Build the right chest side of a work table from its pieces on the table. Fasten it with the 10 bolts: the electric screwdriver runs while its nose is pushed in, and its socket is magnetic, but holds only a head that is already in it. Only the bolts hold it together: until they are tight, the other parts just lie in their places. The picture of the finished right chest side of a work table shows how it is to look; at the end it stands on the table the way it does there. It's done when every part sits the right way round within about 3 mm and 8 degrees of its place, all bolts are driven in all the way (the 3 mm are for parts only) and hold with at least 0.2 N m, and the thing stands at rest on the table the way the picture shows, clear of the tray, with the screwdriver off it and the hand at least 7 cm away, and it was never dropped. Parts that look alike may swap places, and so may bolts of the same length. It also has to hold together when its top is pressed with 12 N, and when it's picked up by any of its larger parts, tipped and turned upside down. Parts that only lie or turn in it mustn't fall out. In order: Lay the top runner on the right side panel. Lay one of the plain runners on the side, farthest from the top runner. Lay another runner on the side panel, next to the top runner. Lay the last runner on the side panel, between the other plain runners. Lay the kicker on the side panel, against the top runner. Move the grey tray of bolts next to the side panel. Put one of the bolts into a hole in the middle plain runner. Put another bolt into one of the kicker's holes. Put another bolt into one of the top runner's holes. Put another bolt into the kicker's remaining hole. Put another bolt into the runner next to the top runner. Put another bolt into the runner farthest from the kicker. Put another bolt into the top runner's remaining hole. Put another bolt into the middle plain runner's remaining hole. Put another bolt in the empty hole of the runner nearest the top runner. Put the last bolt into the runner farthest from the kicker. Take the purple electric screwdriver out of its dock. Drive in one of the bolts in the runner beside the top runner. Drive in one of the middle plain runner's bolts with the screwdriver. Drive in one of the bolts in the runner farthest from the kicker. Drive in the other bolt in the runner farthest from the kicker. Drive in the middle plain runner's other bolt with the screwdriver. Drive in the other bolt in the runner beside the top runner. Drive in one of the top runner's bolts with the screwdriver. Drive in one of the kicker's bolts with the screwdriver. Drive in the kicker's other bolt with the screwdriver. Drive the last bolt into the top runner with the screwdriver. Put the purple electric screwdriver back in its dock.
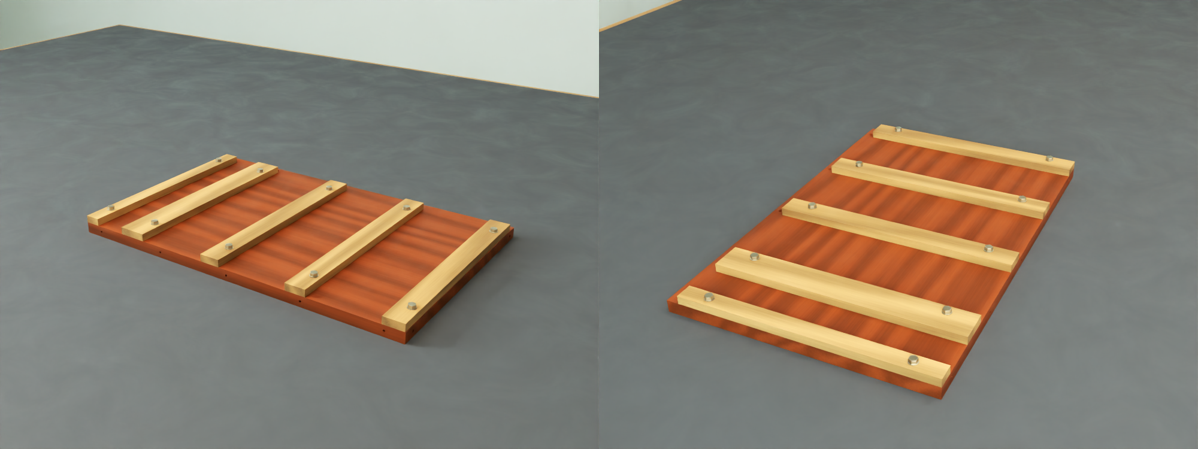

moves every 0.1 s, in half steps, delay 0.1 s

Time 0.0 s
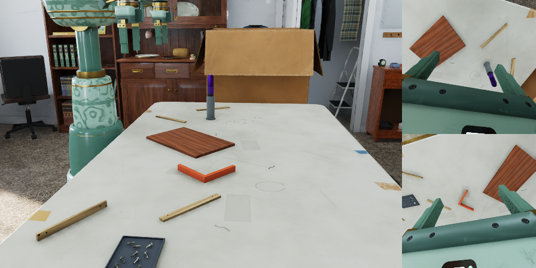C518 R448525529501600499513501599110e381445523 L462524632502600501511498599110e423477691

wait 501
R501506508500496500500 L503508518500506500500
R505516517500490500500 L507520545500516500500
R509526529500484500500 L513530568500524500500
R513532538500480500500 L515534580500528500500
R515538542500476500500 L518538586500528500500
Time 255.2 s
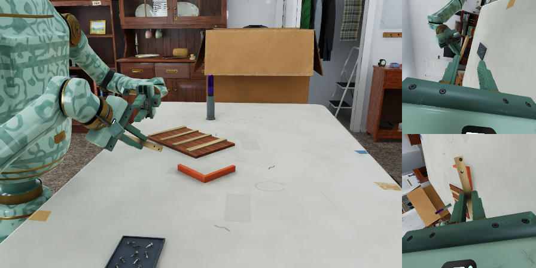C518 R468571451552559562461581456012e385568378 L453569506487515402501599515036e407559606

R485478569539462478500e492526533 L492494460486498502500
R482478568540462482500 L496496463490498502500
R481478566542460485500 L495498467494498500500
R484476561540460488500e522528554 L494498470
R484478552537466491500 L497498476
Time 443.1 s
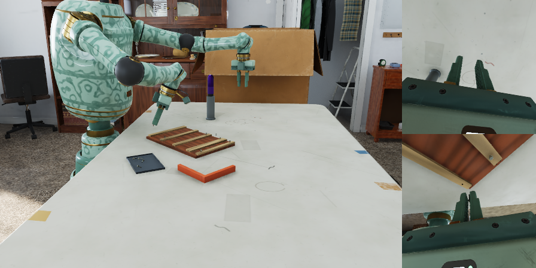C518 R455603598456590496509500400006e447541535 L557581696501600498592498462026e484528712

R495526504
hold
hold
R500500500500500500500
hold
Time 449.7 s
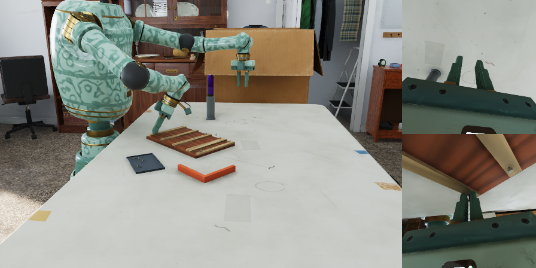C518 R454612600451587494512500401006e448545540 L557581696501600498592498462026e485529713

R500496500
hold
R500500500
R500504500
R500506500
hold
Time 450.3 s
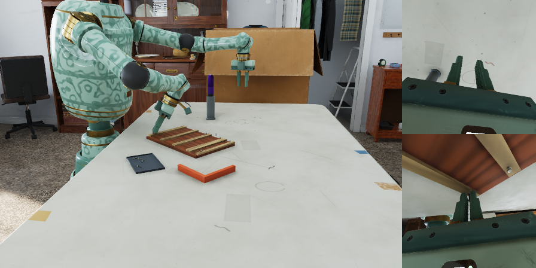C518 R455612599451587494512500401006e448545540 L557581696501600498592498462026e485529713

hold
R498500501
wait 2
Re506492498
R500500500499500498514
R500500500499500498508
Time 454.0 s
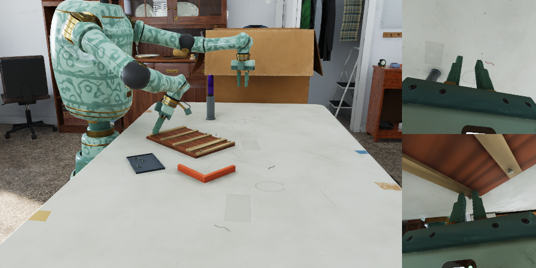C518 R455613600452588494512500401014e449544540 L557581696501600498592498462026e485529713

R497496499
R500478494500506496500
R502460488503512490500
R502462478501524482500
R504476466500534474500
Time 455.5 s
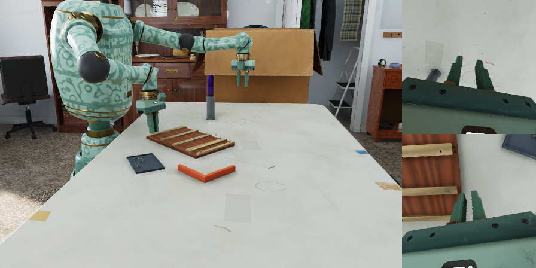C518 R458605573510599493435501424012e422535514 L557581696501600498592498462026e485529713

R500498446474544478500
R500500446472542479500
R498498447469542482500
R498496447469544487500
R497496445469544489500
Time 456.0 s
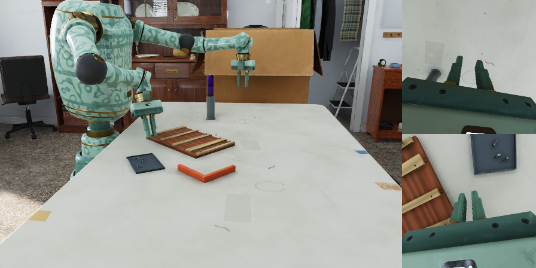C518 R457604558519591463410501456012e421536515 L557581696501600498592498462026e485529713

R493496447468544491500
R492496447465544495500e543496521
R492496449464544497500e559478523
R494500453468540500500e567468527
R493506455470536501500
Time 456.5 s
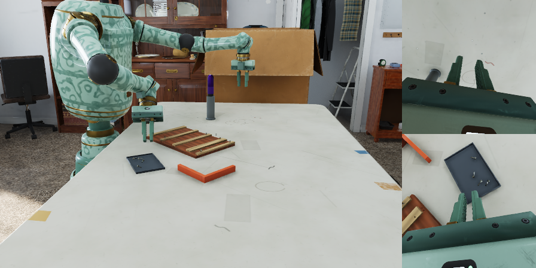C518 R455603544504574433400501495012e430536519 L557581696501600498592498462026e485529713

R494518468479526502500
R496528484490514502500
R498522496496506502500
R498508501
hold
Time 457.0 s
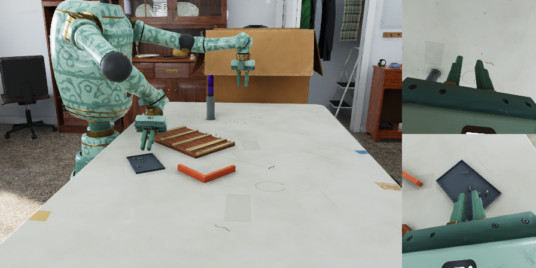C518 R454608537489562423401501515012e438536524 L557581696501600498592498462026e485529713

hold
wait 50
R499500498
R497508482
R495516465499502498500
R493518462
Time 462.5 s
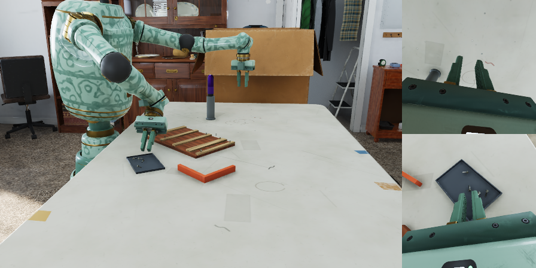C518 R454609536489562423401501515012e436536523 L557581696501600498592498462026e485529713

R493514466500502500500
R495512478
R498512490
R498508496
R498506501
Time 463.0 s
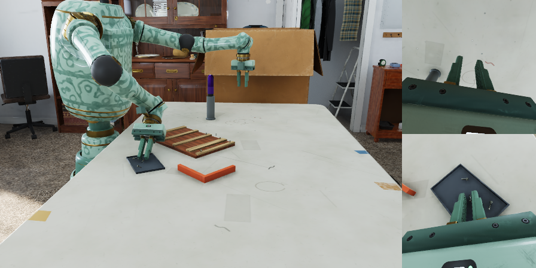C518 R452613528487562423401501517012e431538520 L557581696501600498592498462026e485529713

R498504501
R500502500499500498488
hold
hold
hold
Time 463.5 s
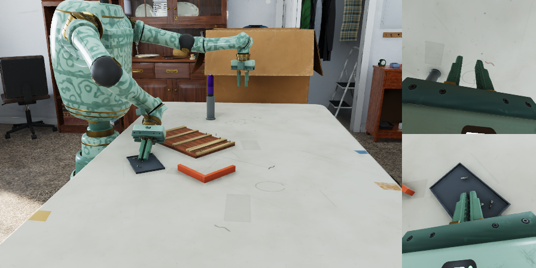C518 R452614528488562422401502517006e430539520 L557581696501600498592498462026e485529713

hold
hold
hold
hold
hold
Re517486506
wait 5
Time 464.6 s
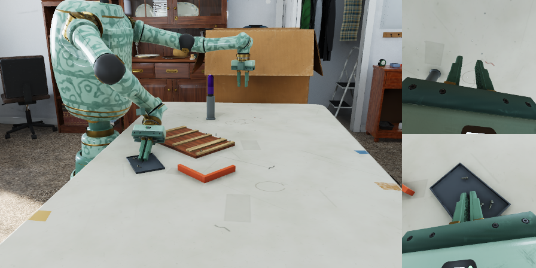C518 R452614528488562422401502517006e433537521 L557581696501600498592498462026e485529713

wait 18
R498500501
R502482504504498500500
R507456506509496501500
R522448513521492498500
R541456520535488496500
R554472526546482496500
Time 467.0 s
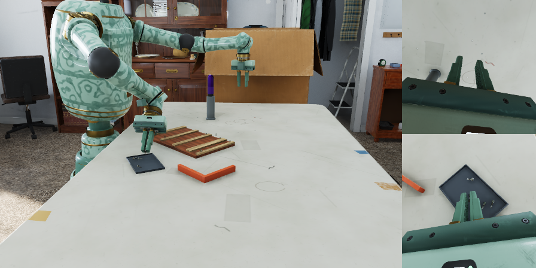C518 R456606530492571430401501513006e430532517 L557581696501600498592498462026e485529713

R557486529553480498500
R556494531556478499500
R555496534555478502500
R555496534555478503500
R555496534555478503500
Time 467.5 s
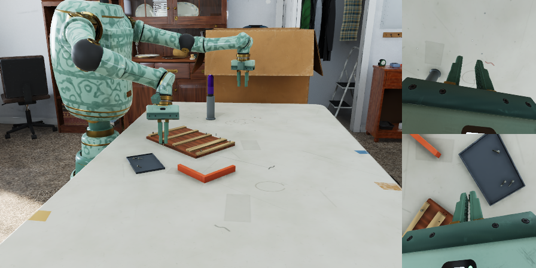C518 R471603538501596471400499494006e421525511 L557581696501600498592498462026e485529713

R555496534554478506500
R552494533554478511500
R552492533555478512500
R550492534553480513500
R547500531547482515500
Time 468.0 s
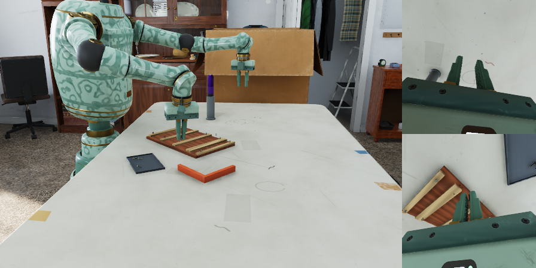C518 R486602547494598520404499473006e423526512 L557581696501600498592498462026e485529713

R541508527543482515500
R527522519530488510500
R513538510514494503500
R503530503
R498514501500500500500
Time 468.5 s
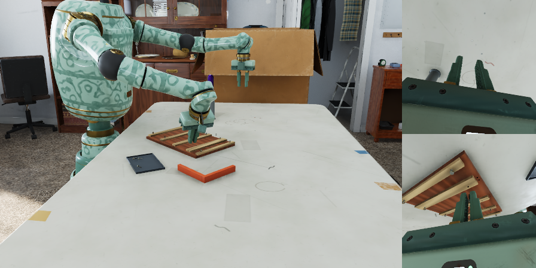C518 R494608552482587545407500462006e436534522 L557581696501600498592498462026e485529713

hold
hold
hold
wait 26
R500502500
R500508500
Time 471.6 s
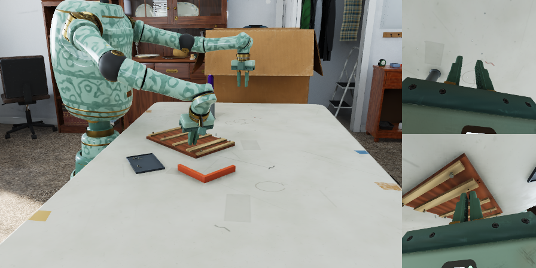C518 R494609552482587545407500463006e436535522 L557581696501600498592498462026e485529713

R500512500
R500512500
R498508501
R498504501
R497502499
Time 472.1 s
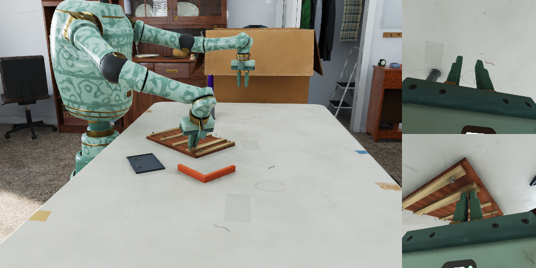C518 R494612552482587545407500463006e437536523 L557581696501600498592498462026e485529713

R500504500
R500504500
hold
hold
hold
hold
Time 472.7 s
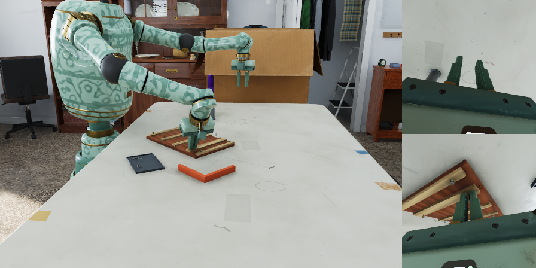C518 R494613552482587545407500463006e437537524 L557581696501600498592498462026e485529713

Re491520506
R500498500500500500514
R498500501500500500508
hold
hold
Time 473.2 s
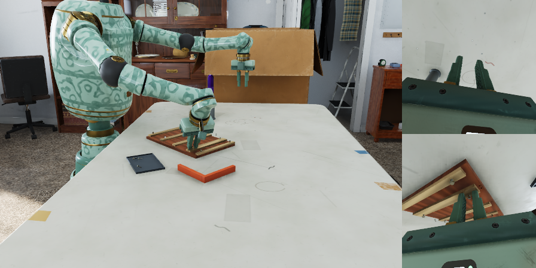C518 R494613552482587545407500463014e436539525 L557581696501600498592498462026e484528712

hold
hold
hold
hold
hold
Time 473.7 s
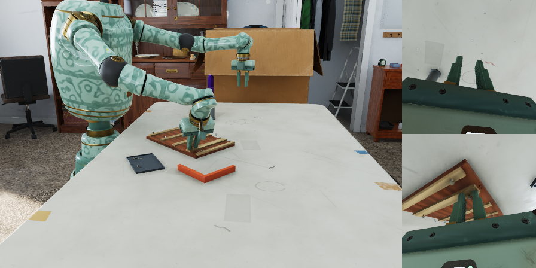C518 R494613552482587545407500463014e436539525 L557581696501600498592498462026e484528712

Re496512502
hold
hold
hold
hold
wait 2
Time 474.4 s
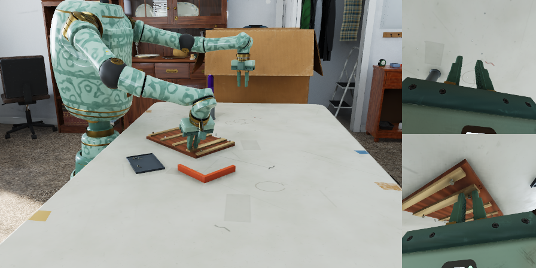C518 R494613552482587545407500462014e435541525 L557581696501600498592498462026e485529713

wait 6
R497496499
R491478493495498498500
R481460486486494493500
R464462476473486487500
R445478466465480482500
R436492459461478477500
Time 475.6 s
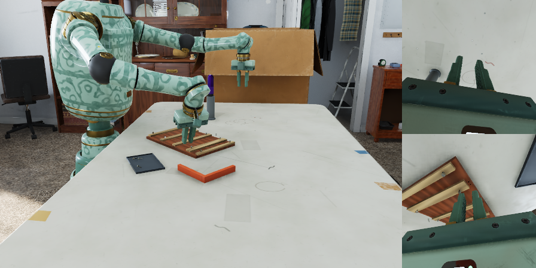C518 R489606548486594530410500456014e429536519 L557581696501600498592498462026e485529713

R434500454457478474496
R436502455458478472500
R437502456459476469500
R438498458459476467500
R437496461460476466500
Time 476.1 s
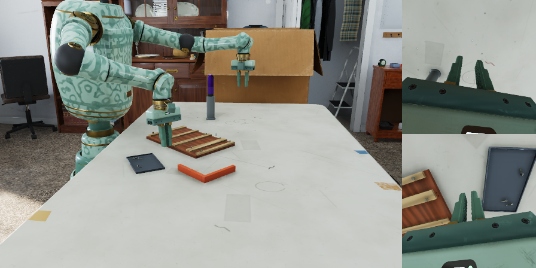C518 R471605536509599490422501437010e409528508 L557581696501600498592498462026e485529713

R439494460463476463500
R439494460465476462500
R439494462466476460500
R442494463468476459500
R445496466471478460500
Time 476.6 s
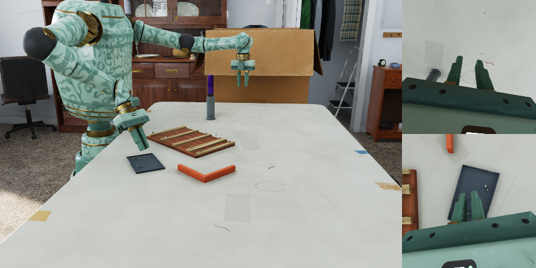C518 R454604526546582465438501422010e389517505 L557581696501600498592498462026e485529713

R450502473476480462500
R467516483485486474500
R484532493492492486500
R497526497
R500510500497498499500
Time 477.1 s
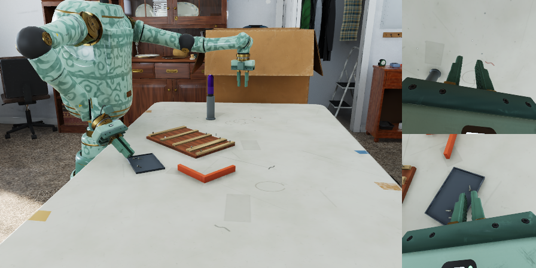C518 R445608522568562461449502414010e385516505 L557581696501600498592498462026e485529713

hold
hold
hold
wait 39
R507502495
R521508487
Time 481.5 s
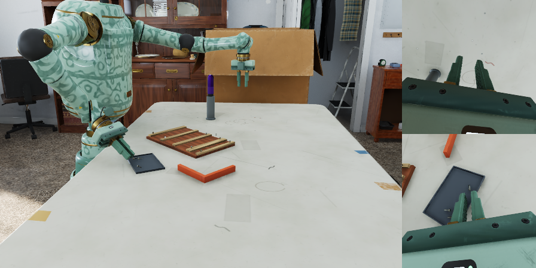C518 R445608522568562461450501414010e386518505 L557581696501600498592498462026e485529713

R531514481500502500500
R531514481
R523512487
R512512493
R506510498
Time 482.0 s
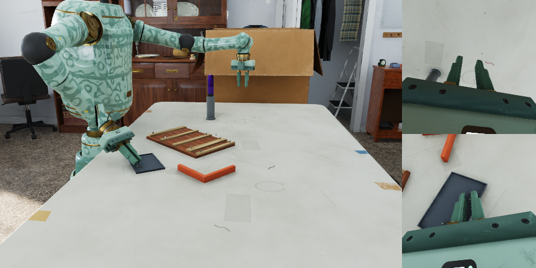C518 R452612517568562460449501414010e387520505 L557581696501600498592498462026e485529713

R500506500
R498504501
R498504501
R500502500500500500490
hold
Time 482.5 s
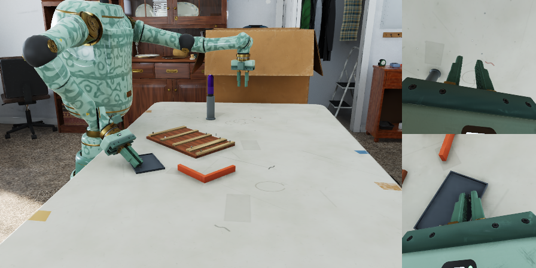C518 R452614517568562460449501414010e388522505 L557581696501600498592498462026e485529713

hold
hold
R498500501
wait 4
Re492502501
hold
hold
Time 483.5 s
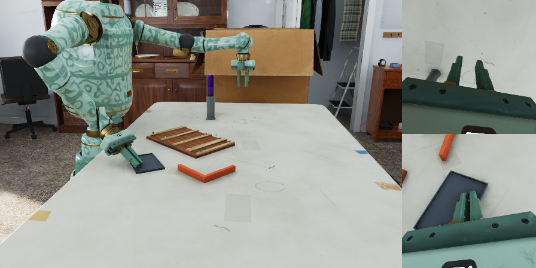C518 R452614517568562460449501414006e388522506 L557581696501600498592498462026e484529713

hold
hold
hold
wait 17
R501486502503502501500
R503460507503506503500
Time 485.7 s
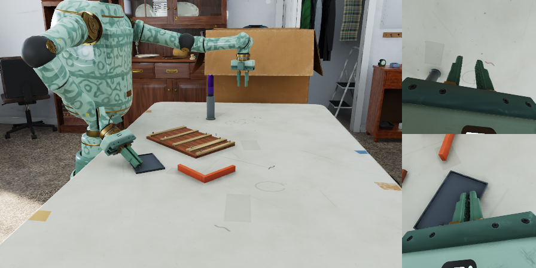C518 R452614517568562460449501414006e387523506 L557581696501600498592498462026e484528712

R507444517505516507500
R513452532510532513500
R516470545514542518500
R520486554517548521500
R520494561521550520500
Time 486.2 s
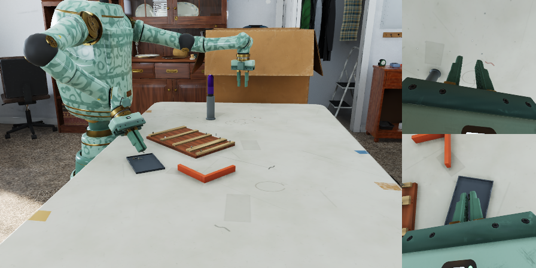C518 R455603525549572452428502430006e389521505 L557581696501600498592498462026e484528712

R516498567523550519500
R517500569524550516500
R519500568527552513500
R522500569528552510500
R524500570529552508500e567536533
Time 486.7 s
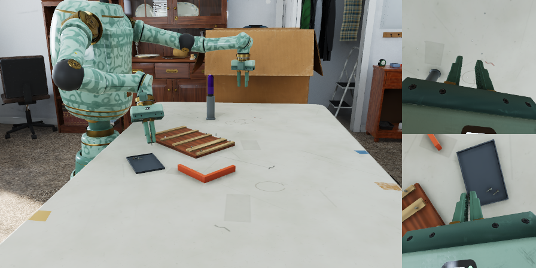C518 R460603542515589456404502471006e404540512 L557581696501600498592498462026e484528712

R525500572528552506500
R523498573529550503500
R523498573530550499500
R525496572530550494500
R527496571529550492500
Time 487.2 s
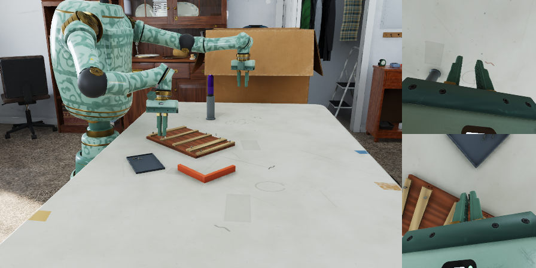C518 R467603561497598479402501519006e419547519 L557581696501600498592498462026e485529713

R530496570529550491500
R532496569528550489500
R530494570526550485500
R532496567523550482500
R533496566522550480500e496534528
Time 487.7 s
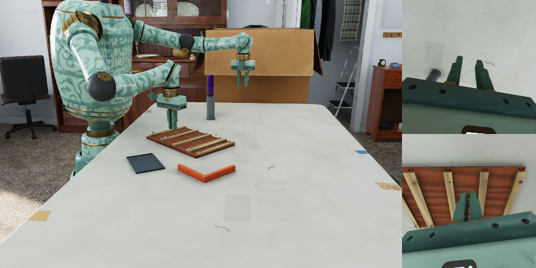C518 R475602580504600504422501562006e425551525 L557581696501600498592498462026e485529713

R534496568521550476500
R533496566518550475500
R534494564515550474500
R538492562515550472500
R537496558510548472500
